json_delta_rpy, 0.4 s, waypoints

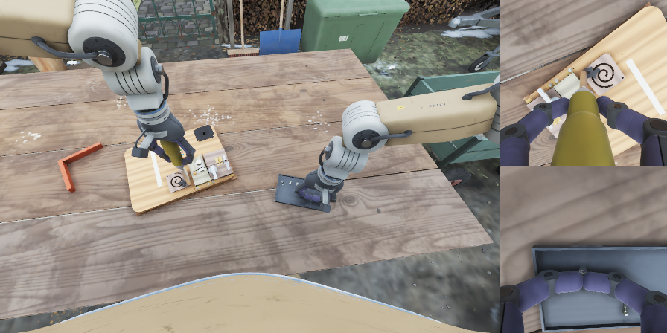R 351 -181 0, 2 7 -100, 24 97 7, 0, tips 0 -8 128, 0 6 129. L 392 182 155, -1 1 -100, 19 98 1, 22, tips 0 19 145, 0 -20 146. Base. Head 0 57. Camera 93 0 585, 54 0 -84, 0 -100 0

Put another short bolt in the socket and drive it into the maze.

{"right": {"position": {"x": 0.4, "y": -0.2, "z": 17.9}, "thumb": {"thumb_x": 0.0, "thumb_y": 3.6, "thumb_z": -1.3}, "index": {"index_x": 0.0, "index_y": -5.4, "index_z": -3.0}}, "left": {"position": {"x": 0.1, "y": -0.2, "z": -0.4}, "rotation": {"roll": -0.1, "pitch": -0.1, "yaw": 0.0}, "grip": 0.06, "thumb": {"thumb_x": 0.0, "thumb_y": -30.2, "thumb_z": -15.8}, "index": {"index_x": 0.0, "index_y": 42.5, "index_z": -25.8}}, "base": {"forward": 0.0, "left": -0.2, "turn_left": 0.0}}
